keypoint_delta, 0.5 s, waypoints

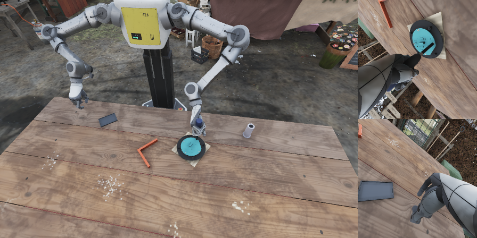R -632 756 738, 0 100 0, -16 0 -99, 18, tips 16 27 122, 17 75 123, 7 47 80, -11 43 72. L 140 710 488, 74 34 -58, 66 -54 53, 0, tips 25 -81 122, 25 -82 98, 5 -51 83, -12 -38 77. Base. Camera 870, -2 78 63, 100 2 0

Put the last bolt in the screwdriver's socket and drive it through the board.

R499500500501499505500499496t500500501i500499500m500500500r500500500 L500503508500495496500493496t503485488i500505498m500501496r500498493 B500500500
